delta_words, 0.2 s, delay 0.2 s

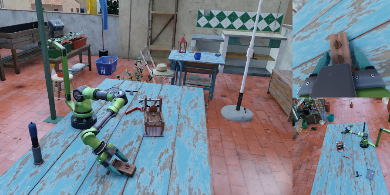R -92 780 926, 72 68 -10, -37 26 -89, 72. Camera 811, 2 40 92, 100 -4 0

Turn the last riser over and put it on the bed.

R up 1 close 38
